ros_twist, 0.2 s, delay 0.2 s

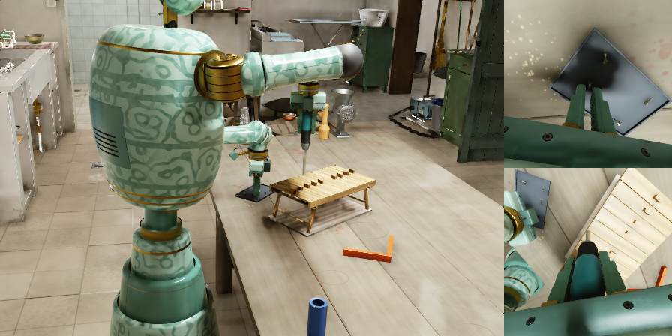R 472 -139 1030, 0 -1 -100, 70 -71 1, 31. L 410 20 783, 0 0 -100, 76 66 0, 9. Base. Camera -816 -1275 1507, 64 69 -34, 74 -67 2

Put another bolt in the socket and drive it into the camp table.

right_twist: {linear: {x: 0.000, y: 0.000, z: 0.000}, angular: {x: 0.00, y: 0.00, z: 0.00}}
right_gripper: {position: 0.000}
left_twist: {linear: {x: 0.000, y: -0.005, z: -0.017}, angular: {x: 0.00, y: 0.00, z: 0.00}}
left_gripper: {position: 0.010}
cmd_vel: {linear: {x: 0.000, y: 0.000}, angular: {z: 0.00}}
